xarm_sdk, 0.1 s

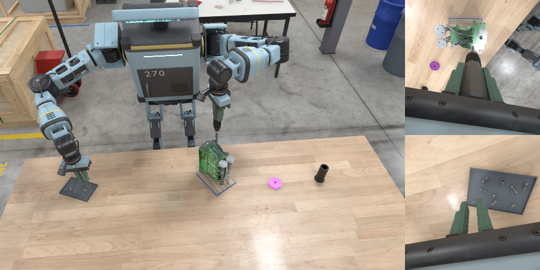R 506 -386 89, 13 10 -99, -5 -99 -11, 15. L 443 212 368, 0 0 -100, -94 -34 0, 31. Base. Camera 1338 77 1191, -69 6 -72, 9 100 0
right.set_servo_cartesian([505.9, -386.0, 88.8, -173.7, -6.9, -3.5])
right.set_gripper_position(115)
left.set_servo_cartesian([443.4, 211.5, 367.9, -179.9, 0.2, -69.8])
left.set_gripper_position(237)
base.move(0.0, 0.0, 0.0)

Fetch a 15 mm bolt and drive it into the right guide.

right.set_servo_cartesian([508.0, -427.3, 72.0, -177.6, -2.3, -10.7])
left.set_servo_cartesian([443.1, 211.4, 369.1, -179.9, 0.2, -69.8])
left.set_gripper_position(0)
